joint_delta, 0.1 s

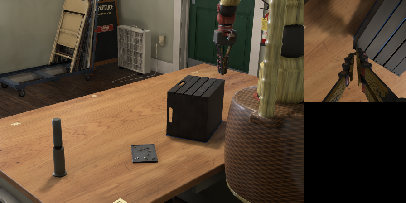R joints 33 10 45 85 0 40 -1, 494 -296 243, 0 0 -100, 53 85 0, 5. Torso joints 321. Base. Camera -644 1264 778, 67 -66 -34, -70 -72 1

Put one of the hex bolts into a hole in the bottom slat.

R502505498495500502498495
